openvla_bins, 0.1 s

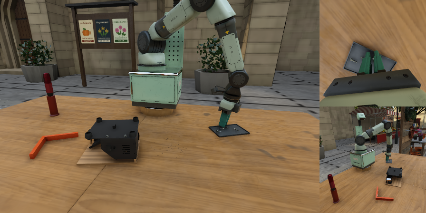R 296 76 797, -9 88 47, 65 -31 69, 12. Camera 353, 0 -95 -32

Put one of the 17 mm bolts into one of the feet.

129 128 128 128 128 128 33
